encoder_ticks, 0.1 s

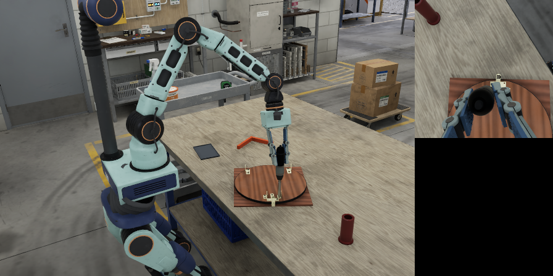R joints -7 28 -29 106 -6 48 89, 460 -217 949, -7 -30 -95, -97 24 0, 30. Torso joints 331. Base. Camera -314 -1274 1635, 38 83 -41, 90 -44 -6
1970,2361,1715,3254,1975,2594,3057,30,331,0,0,2048

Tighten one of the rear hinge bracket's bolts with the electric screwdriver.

1970,2364,1716,3255,1975,2590,3057,15,331,0,0,2048
